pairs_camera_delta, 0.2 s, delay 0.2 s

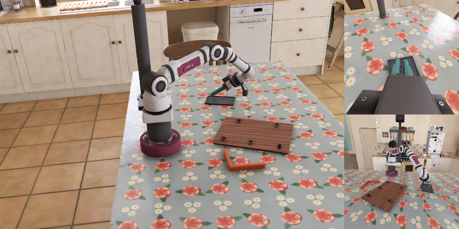R 215 -109 1872, -63 38 67, 52 -42 74, 10. Camera 819, -7 -89 -46

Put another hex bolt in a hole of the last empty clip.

position x=+5 y=+11 z=+1 rotation rx=+0.0 ry=+0.1 rz=+0.0
